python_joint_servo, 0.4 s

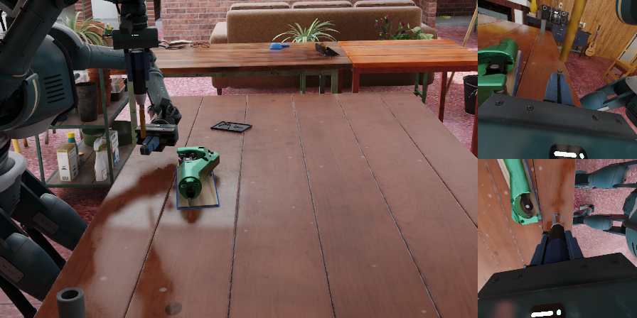R joints 142 14 -109 104 -42 79 -24, 330 -2 265, 0 -1 -100, -99 -17 0, 31. L joints 73 51 -108 112 0 34 -122, 332 9 62, -17 -98 -13, -98 17 1, 4. Torso joints 268. Base. Camera 631 -1541 591, -3 94 -34, 100 2 -2
right.servo_j([2.473, 0.243, -1.898, 1.811, -0.726, 1.371, -0.418])
right.gripper.move(0.031)
left.servo_j([1.282, 0.888, -1.888, 1.962, -0.002, 0.601, -2.121])
left.gripper.move(0.004)
torso.move(0.268)
base.move(0.000, 0.000, 0.000)

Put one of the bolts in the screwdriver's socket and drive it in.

right.servo_j([2.474, 0.244, -1.896, 1.810, -0.724, 1.373, -0.419])
right.gripper.move(0.000)
left.servo_j([1.340, 0.892, -1.912, 2.002, 0.028, 0.576, -2.111])
left.gripper.move(0.000)
